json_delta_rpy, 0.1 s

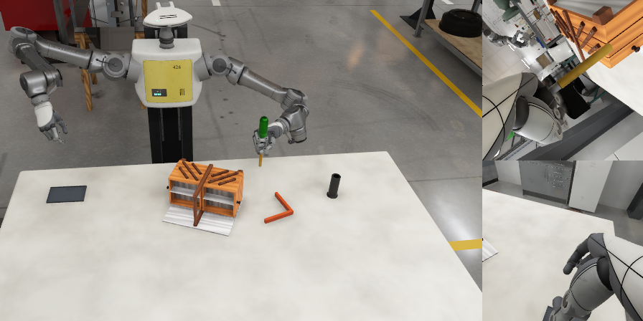R 524 -400 295, -8 42 -91, 99 -4 -10, 24, tips 15 23 122, 17 79 123, 7 47 80, -11 44 71. L 701 331 303, 97 -25 -8, 25 96 10, 0, tips 23 -65 115, 22 -42 71, 6 -40 72, -10 -39 64. Base. Camera 2077 -5 1333, -78 15 -60, 15 99 5

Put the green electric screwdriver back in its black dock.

{"left": {"position": {"x": -0.9, "y": 3.7, "z": -0.8}, "rotation": {"roll": 0.0, "pitch": 0.1, "yaw": 0.2}}}
